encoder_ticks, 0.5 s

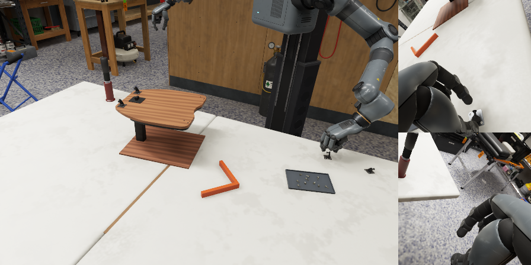R joints 30 124 -64 124 58 -22 65, 470 -505 1054, 0 -1 -100, 96 -27 0, 12, tips 17 26 123, 25 67 125, 6 44 75, -13 40 67. L joints -52 36 28 105 89 -53 -67, 188 531 798, 0 -1 -100, -93 38 0, 13, tips 17 -26 123, 25 -67 125, 6 -44 75, -13 -40 66. Torso joints 744. Base. Camera 1032 1060 1406, -40 -74 -54, -89 46 2
2393,3455,1318,3462,2712,1798,2787,12,17,26,123,25,67,125,6,44,75,-13,40,67,1461,2459,2362,3248,3064,1450,1283,13,17,-26,123,25,-67,125,6,-44,75,-13,-40,66,744,0,0,2048

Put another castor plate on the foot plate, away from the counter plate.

2393,3455,1318,3462,2712,1798,2788,13,17,26,123,26,66,125,6,44,74,-13,40,67,1471,2451,2350,3234,3055,1461,1281,13,17,-26,123,25,-67,125,6,-44,74,-13,-40,66,744,0,0,2048
